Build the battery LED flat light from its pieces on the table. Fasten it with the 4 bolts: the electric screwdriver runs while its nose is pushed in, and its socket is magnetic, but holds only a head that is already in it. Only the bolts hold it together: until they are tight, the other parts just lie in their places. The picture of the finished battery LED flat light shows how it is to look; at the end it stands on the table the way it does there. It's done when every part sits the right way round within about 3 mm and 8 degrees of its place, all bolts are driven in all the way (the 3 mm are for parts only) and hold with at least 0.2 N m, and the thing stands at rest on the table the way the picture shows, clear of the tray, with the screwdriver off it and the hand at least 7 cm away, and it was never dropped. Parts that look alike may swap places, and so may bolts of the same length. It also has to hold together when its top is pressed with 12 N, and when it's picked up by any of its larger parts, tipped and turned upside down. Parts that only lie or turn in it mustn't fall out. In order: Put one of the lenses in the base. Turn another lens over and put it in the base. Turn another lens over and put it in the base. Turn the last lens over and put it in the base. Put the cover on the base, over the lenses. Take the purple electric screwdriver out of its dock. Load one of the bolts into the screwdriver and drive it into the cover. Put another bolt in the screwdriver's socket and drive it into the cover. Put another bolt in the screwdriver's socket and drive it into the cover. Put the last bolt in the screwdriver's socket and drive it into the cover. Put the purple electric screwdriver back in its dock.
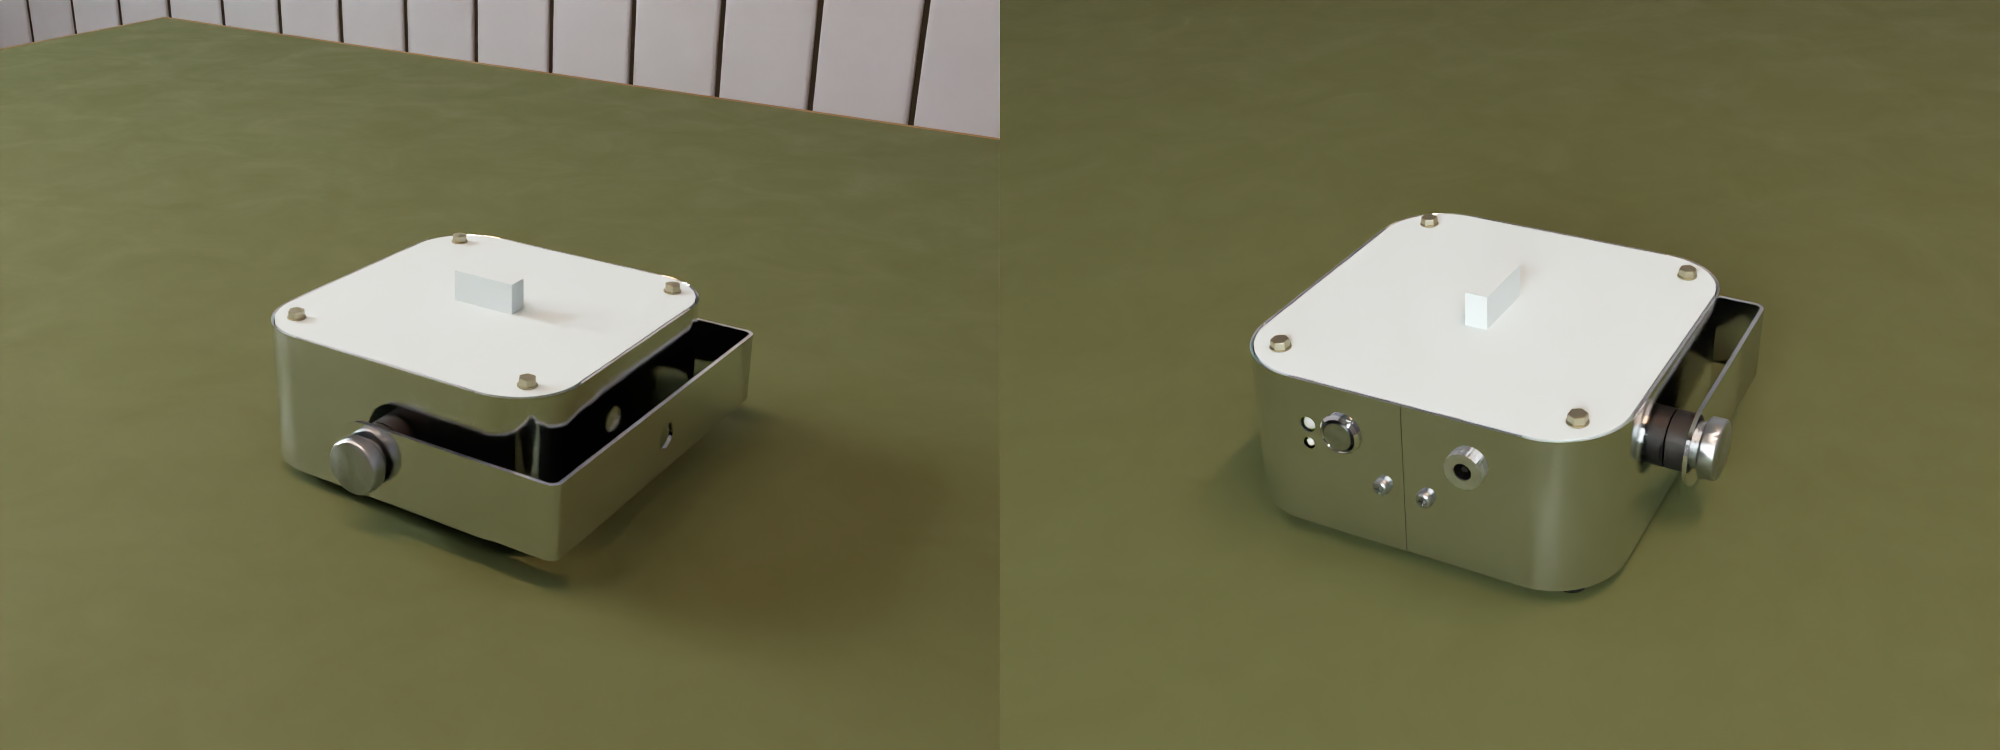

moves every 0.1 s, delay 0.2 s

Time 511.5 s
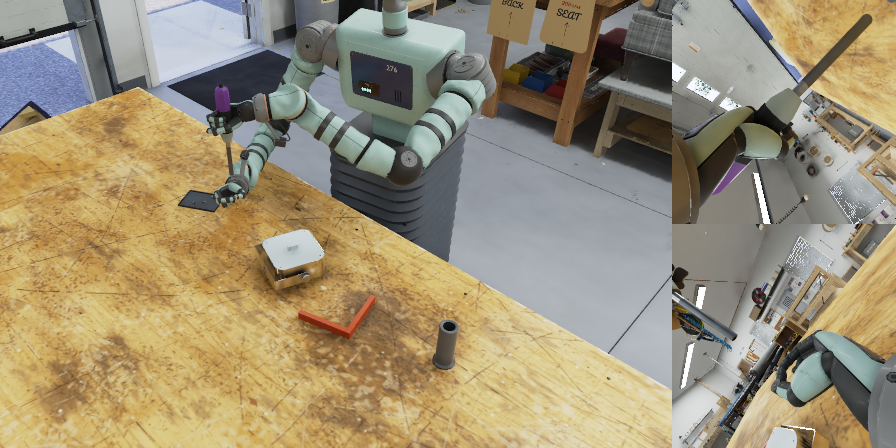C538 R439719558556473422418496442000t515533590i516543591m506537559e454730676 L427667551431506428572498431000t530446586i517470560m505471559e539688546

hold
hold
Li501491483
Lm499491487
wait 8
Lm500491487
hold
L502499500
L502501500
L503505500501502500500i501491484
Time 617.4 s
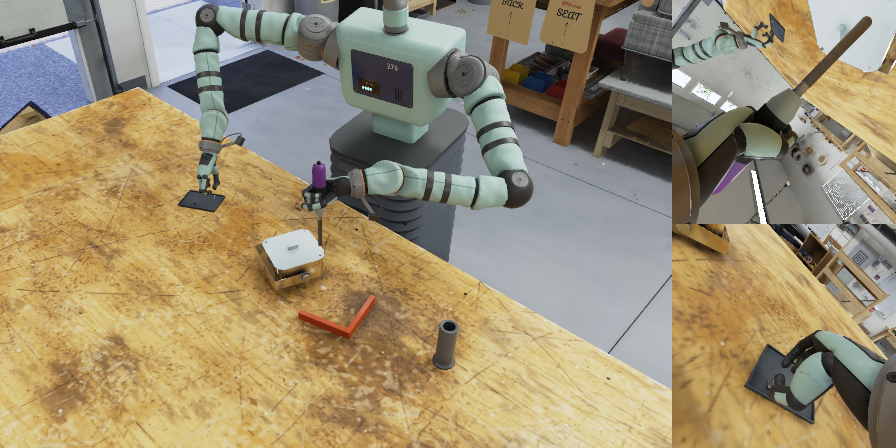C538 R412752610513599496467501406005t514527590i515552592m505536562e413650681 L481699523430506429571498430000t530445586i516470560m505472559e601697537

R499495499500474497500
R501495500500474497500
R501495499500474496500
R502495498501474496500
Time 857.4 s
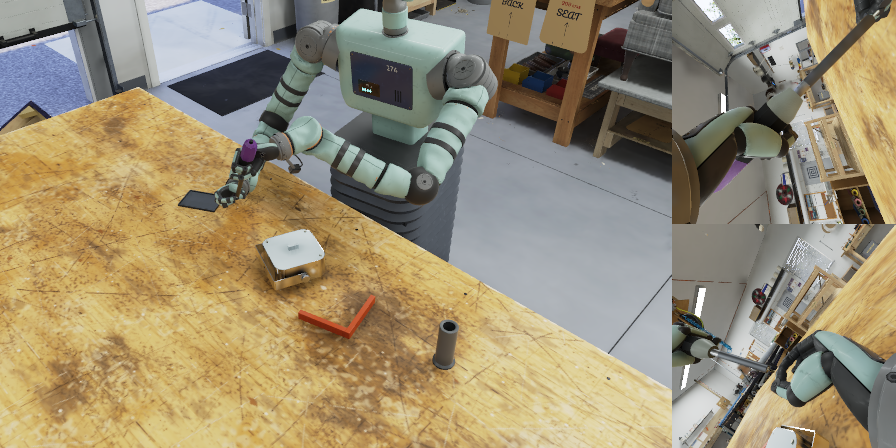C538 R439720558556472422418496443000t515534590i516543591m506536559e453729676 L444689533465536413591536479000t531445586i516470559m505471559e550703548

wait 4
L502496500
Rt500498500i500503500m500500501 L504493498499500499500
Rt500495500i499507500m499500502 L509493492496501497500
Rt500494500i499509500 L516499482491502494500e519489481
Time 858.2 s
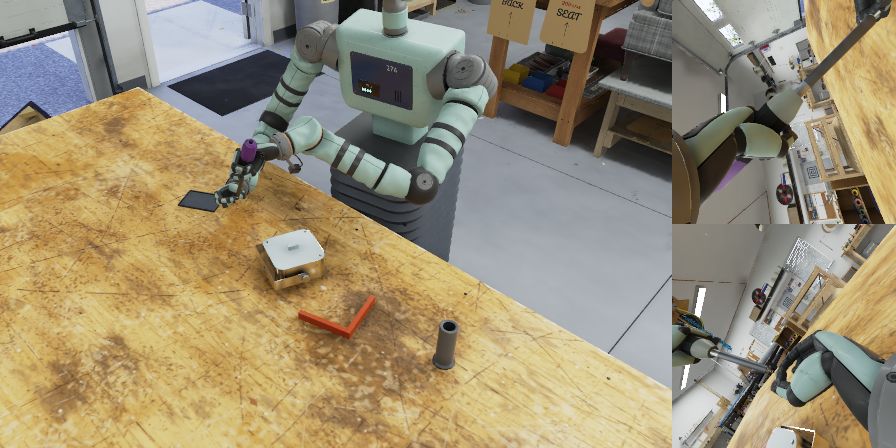C538 R439720558556472422418496443000t515534590i516543591m506536559e453729676 L444689533465536413591536479000t530445585i516470559m504471559e550703548

R500499502m500500502 L522505474487503492500m501491489
R497502506 L524508470486503491500
R495502510503500502500m500500501 L524508469486503490500
R493498512510500507500 L523509470486503490500
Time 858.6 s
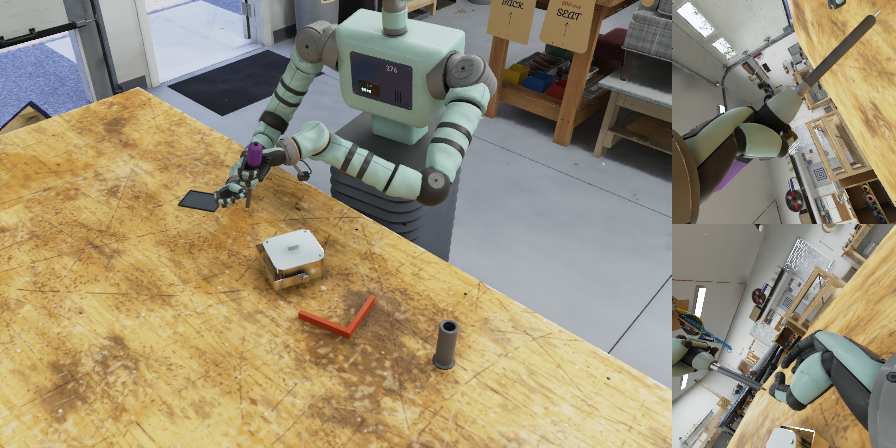C538 R439720558556472422418496443003t515528590i515551591m505536561e453729676 L449689525465527410592526472000t530445585i516470559m504471559e557699541

R493492511516499511500 L520510475488503491500
R495489509520499514500 L515512482491502493500
R495487508521499516500 L510514489494501496500
R495485508522498516500 L505514495t499494496
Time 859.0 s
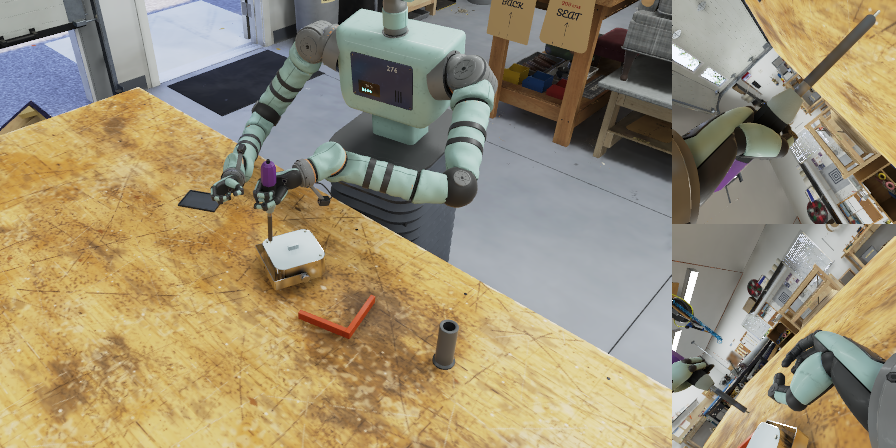C538 R436720562558489420419497442004t515527590i515552591m505536562e444723683 L458694512463512408593506464000t530445585i516470559m505471559e570694534

R495484508522497516500e448424497 L503512498500500499500m500491490e501504502
R495485509522496517500 L502508500
R495486510522496517500 L501504501
R494487510522495517500 Lm499491490
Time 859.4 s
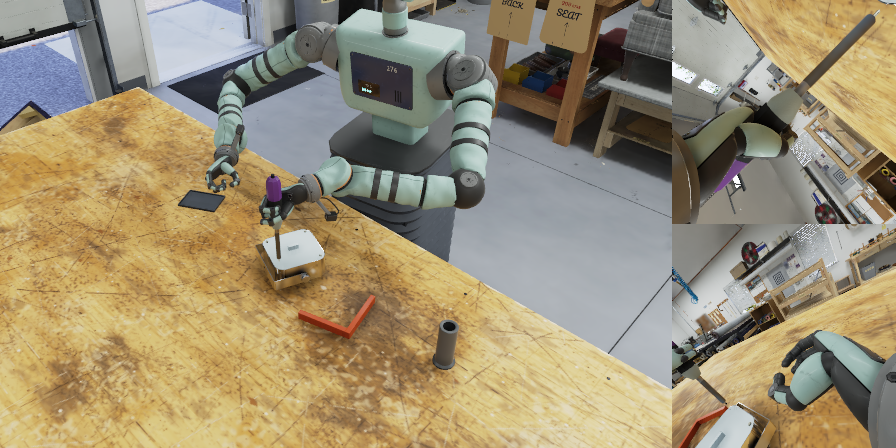C538 R434717565558528424421498439004t515527590i515552591m505536562e423697687 L461700508463507407593500463000t530445585i516470559m505471559e573695534

R493490510521494517500 L502498501
R493496511521493518500 L502498501
R493502512520491518500
R493509512519489518500
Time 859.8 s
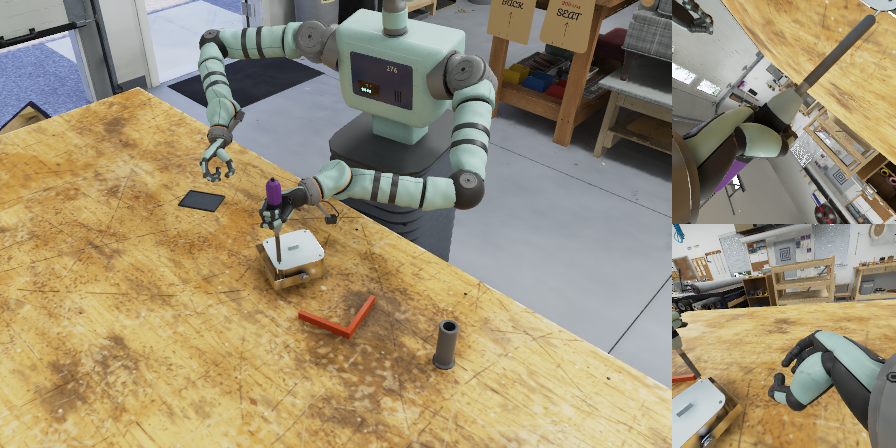C538 R431714570551564442425499433004t515527590i515552591m505536562e413667682 L461702508463508407593500463000t530445585i516470559m504471559e573696534

R493514512517490517500
R494516512514491514500
R496513509510493510500
R498506505 Li502491484
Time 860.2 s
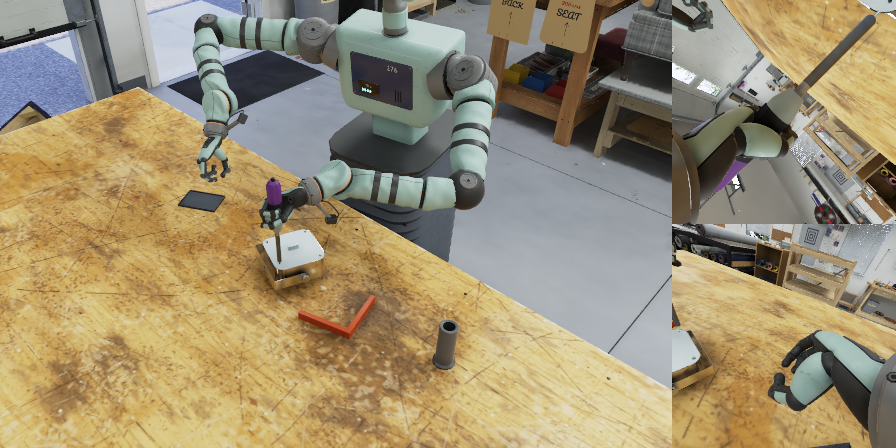C538 R426720577537588470435501424004t515527590i515552591m505536562e412656677 L461702508463508407593500463000t530445585i516470559m504471559e573696534

R501500501501499502500 Lt498494497
R502498500500500501500
Lm500491489
hold
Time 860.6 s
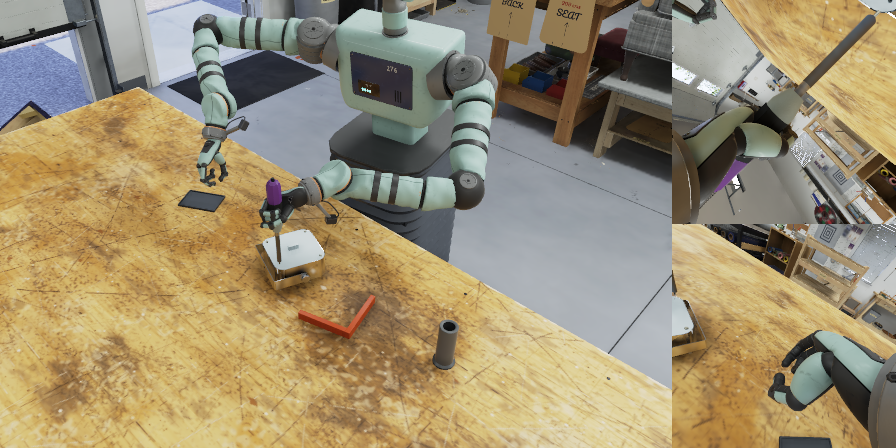C538 R425724580530593481440503420004t515527590i515552591m505536562e412656676 L461702508463508407593500463000t530445585i517470559m504471559e573696534

R501498501
hold
hold
Lm501491490
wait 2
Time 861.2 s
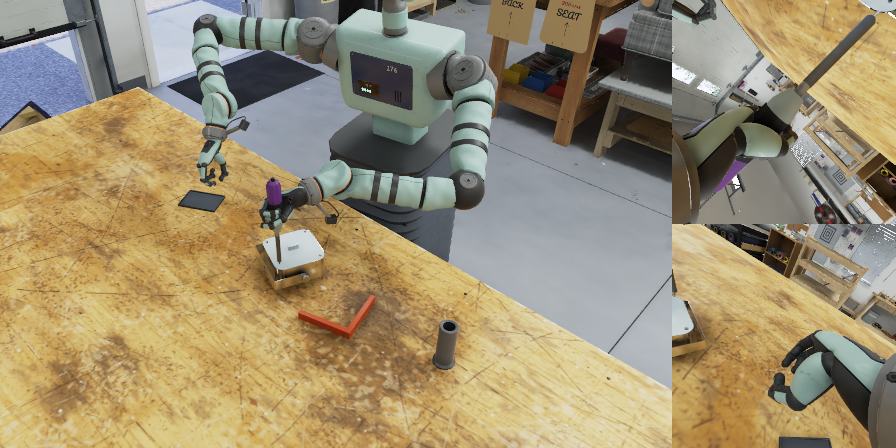C538 R425724579530594481440503420004t515527590i515552591m505536562e412656676 L461702508463508407593500463000t530445586i517470559m504471559e573696534

Lt498493495
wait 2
Lm499491490
Lt498494496
Li502491485
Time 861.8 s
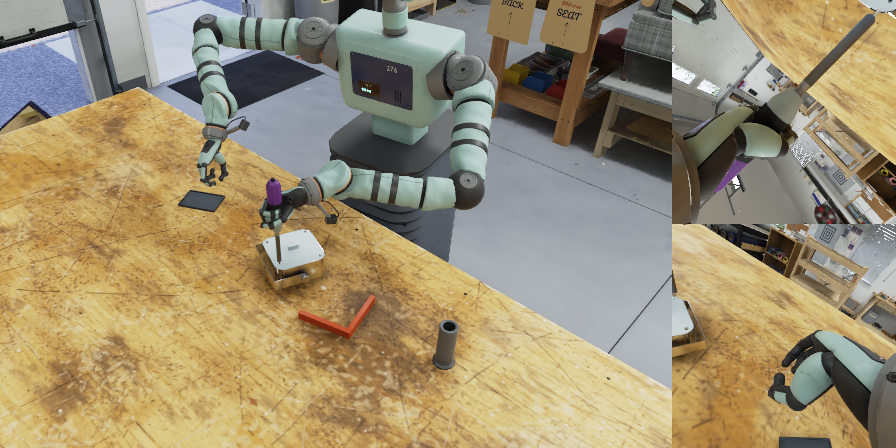C538 R425724579530594481440503420004t515527590i515552591m505536562e412656676 L461702508463508407593500463000t530445585i517470559m505471559e573696534

hold
hold
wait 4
Lt498494497
hold
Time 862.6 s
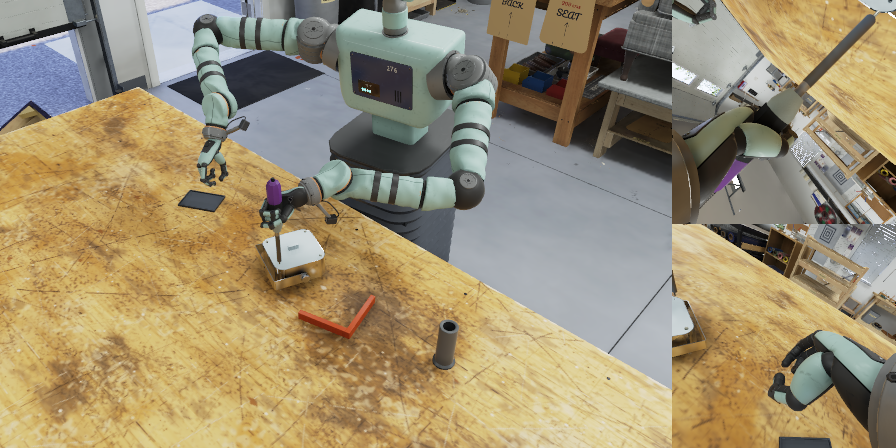C538 R425724579530594481440503420004t515527590i515552591m505536562e412656676 L461702508463508407593500463000t530445585i517470559m504471559e573696534

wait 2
L502499501
L504503501
L504504501
hold
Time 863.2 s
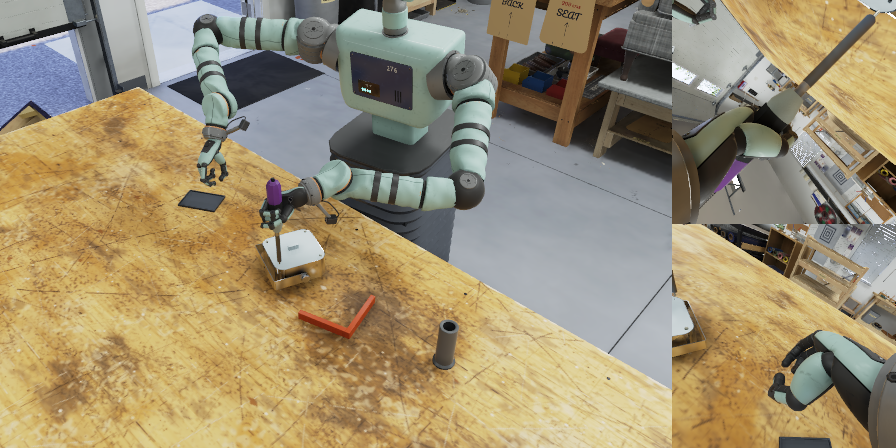C538 R425724579530594481440503420004t515527590i515552591m505536562e412656676 L461702508463508407593500463000t530445586i517470559m504471559e573696534

L502499500i501491485m500491489
hold
L501498501
hold
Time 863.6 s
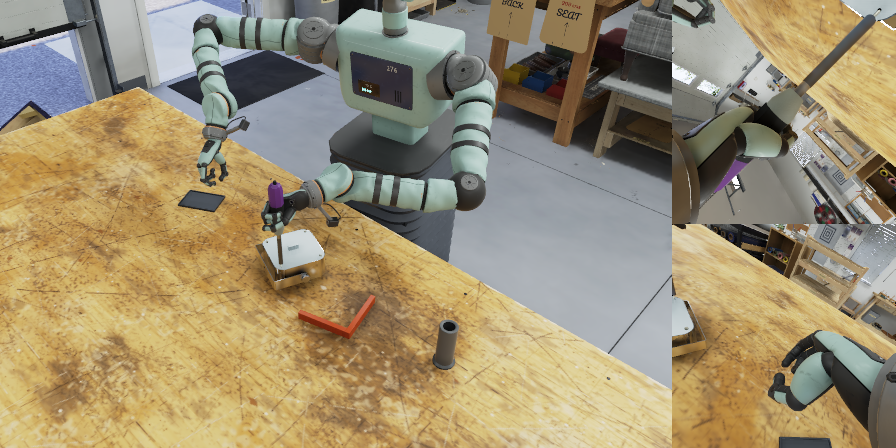C538 R425724579530594481440503420004t515527590i515552591m505536562e412656676 L462704508463508407593500463000t530445586i516470559m504471559e574697535

hold
L501499501
L501500501
L501501500m501491490
Lt498494495
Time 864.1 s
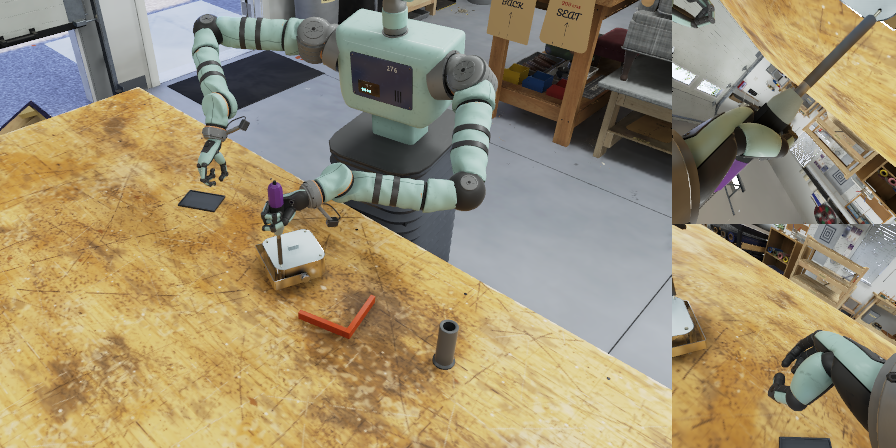C538 R425724579530594481440503420004t515527590i515552591m505536562e412656676 L461704509463508407593500463000t530445586i516470559m504471559e574698535

L502499500
hold
hold
L501498501
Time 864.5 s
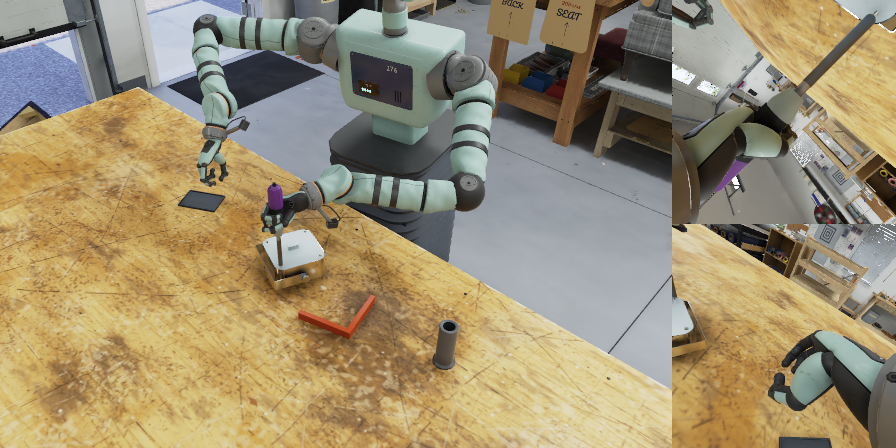C538 R425724579530594481440503420004t515527590i515552591m505536562e412656676 L461705508463508407593500463000t530445585i516470559m505471559e574698535

Lt499495497m500491490
hold
hold
Li502491484m499491490
hold
hold
hold
hold
hold
hold
hold
hold
hold
Lt498494497
Lm500491489
Li502491485
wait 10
Li501491485m501491490
hold
hold
hold
hold
Lm500491490
hold
hold
Lm499491490
hold
L502500501
L501501500
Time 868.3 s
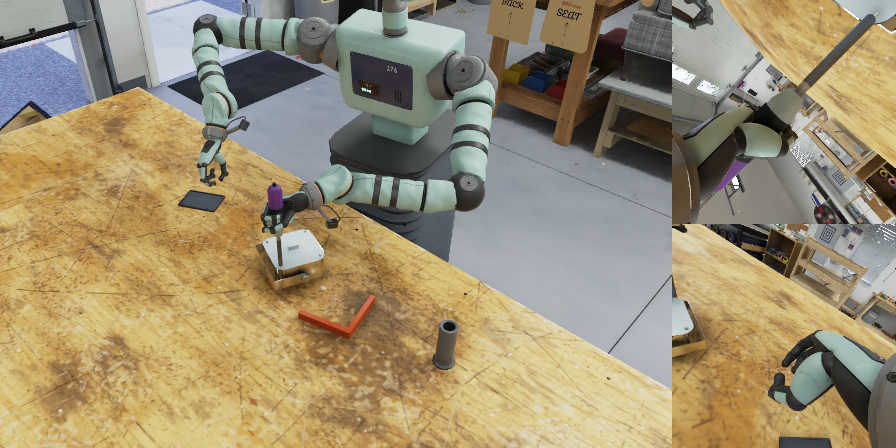C538 R425724579530594481440503420004t515527590i515552591m505536562e412656676 L461705508463508407593500463000t530445586i516470559m505471559e574698535

L501501500
L501502500
L502503500
L502503501
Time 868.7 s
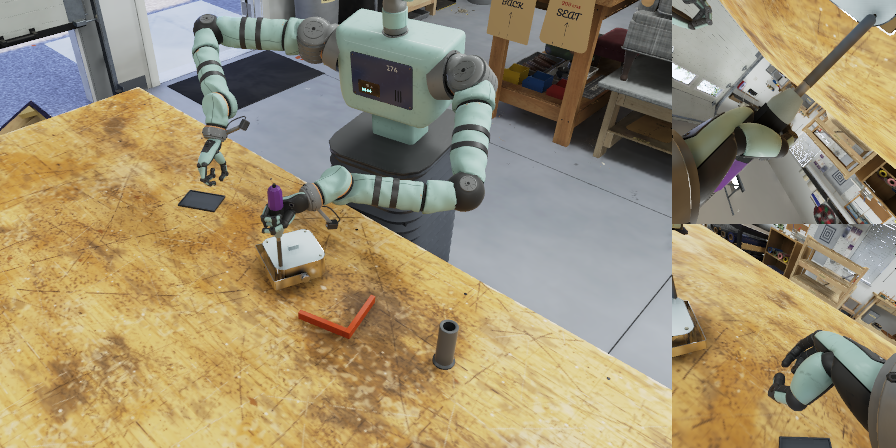C538 R425724580530594481440503420004t515527590i515552591m505536562e412656676 L461706508463508407593500463000t530445586i516470559m504471559e573699535

L501503501
Li502491485
Lm501491489
hold
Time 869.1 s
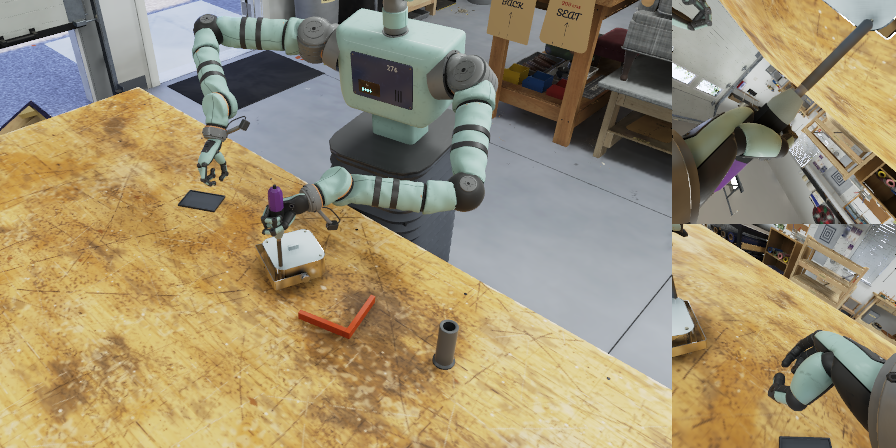C538 R425724580530594481440503420004t515527590i515552591m505536562e412656676 L461707508463509407593500463000t530445586i516470559m504471559e573699536

hold
hold
hold
hold
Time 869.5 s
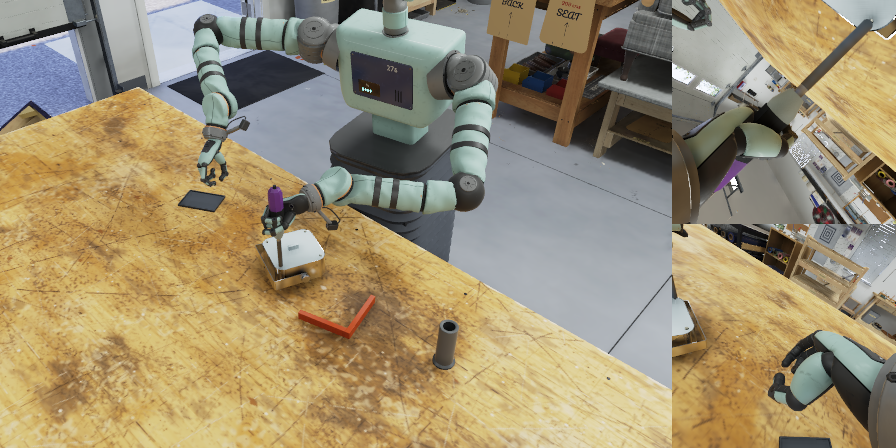C538 R425724580530594481440503420004t515527590i515552591m505536562e412656676 L461707508463509408593500463000t530445586i516470559m505471559e573699536

L501502501
hold
hold
hold
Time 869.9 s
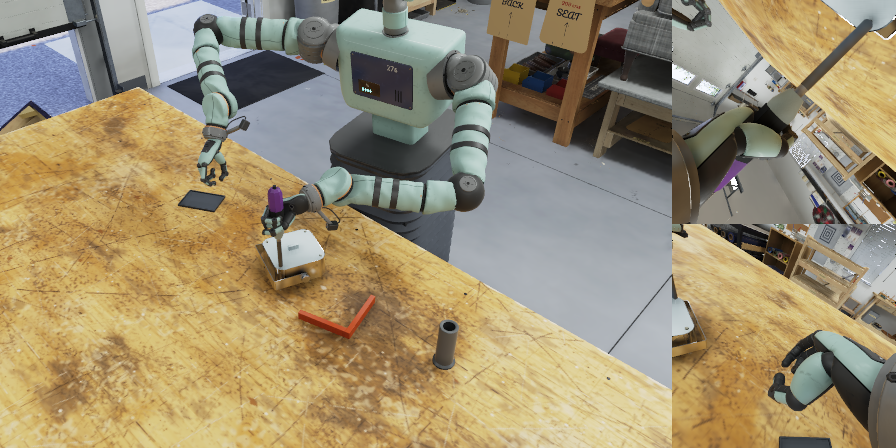C538 R425724580530594481440503420004t515527590i515552591m505536562e412656676 L461707508463509408593500463000t530445586i516470559m505471559e573699536

hold
hold
L501502500
Lm500490490
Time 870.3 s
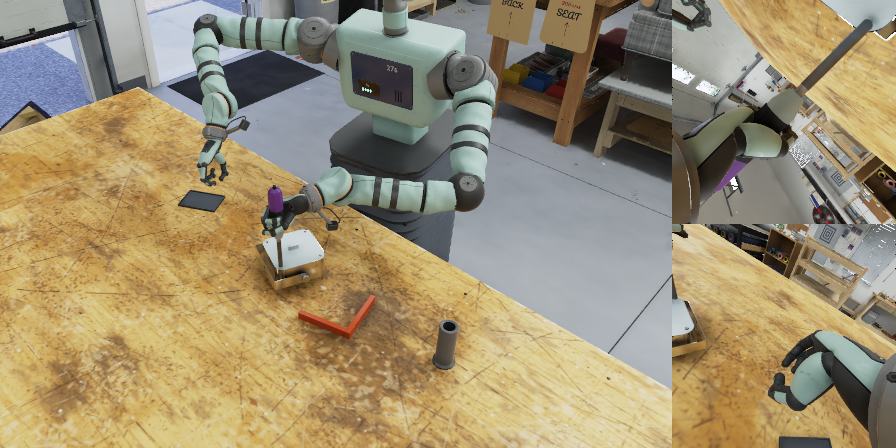C538 R425724580530594481440503420004t515527590i515552591m505536562e412656676 L461707508463509408593500463000t530445586i516470559m505471559e573699536

hold
L502502501
hold
L501502501
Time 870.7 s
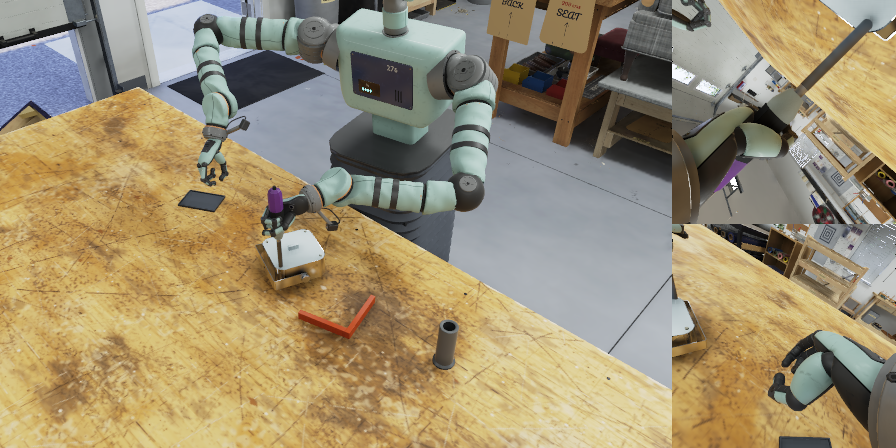C538 R425724580530594481440503420004t515527590i515552591m505536562e412656676 L461708508463509408593500463000t530445586i516470559m505471559e573699536

L501502501
hold
L502503501
hold
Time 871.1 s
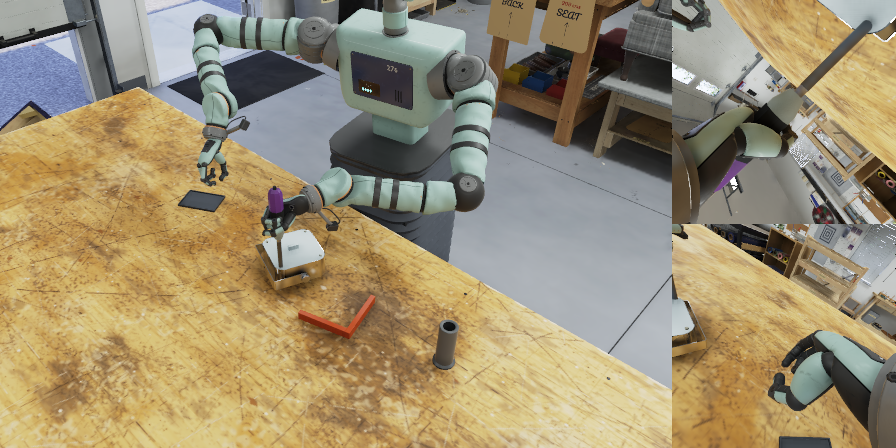C538 R425724580530594481440503420004t515527590i515552591m505536562e412656676 L461708509463509408593500463000t530445586i516470559m505471559e573699536

L501503500
hold
hold
hold
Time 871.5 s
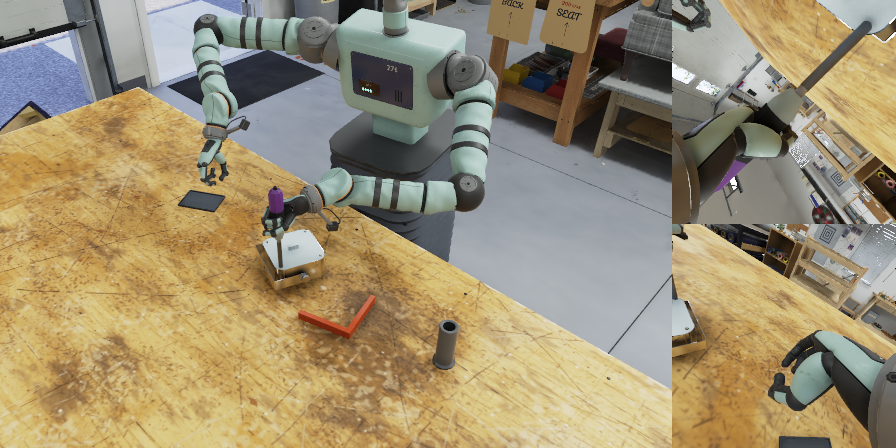C538 R425724580530594481440503420004t515527590i515552591m505536562e412656676 L461708508463509408593500463000t530445586i516470559m505471559e574699536

Li503491484
hold
Lt498494497
L501503501i502491485
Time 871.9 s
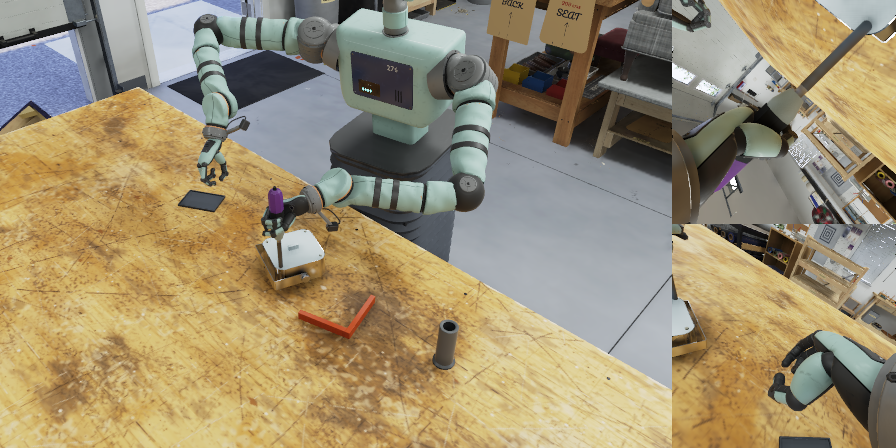C538 R425724580530594481440503420004t515527590i515552591m505536562e412656676 L461708508463509408593500463000t530445586i517470559m505471559e573699536

hold
hold
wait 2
Lt498493496
Lm499490490
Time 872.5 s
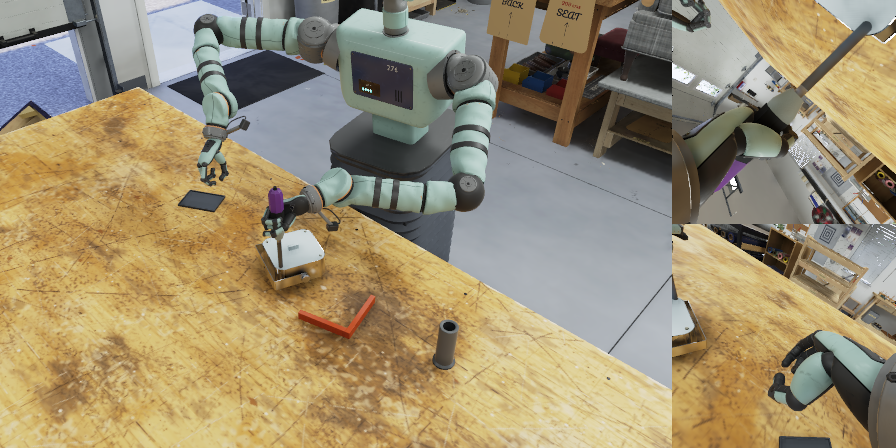C538 R425724580530593481440503420004t515527590i515552591m505536562e412656676 L461708509463509408593500463000t530445586i517470559m504471559e573699536

Lt498493495
hold
Li502491485
hold
Lm501490490
hold
hold
hold
hold
hold
hold
hold
hold
hold
hold
hold
hold
hold
Li501491485
hold
hold
hold
hold
Li502491485
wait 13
Lt499494496
hold
hold
hold
Li502491486
hold
hold
hold
hold
Lt498494497
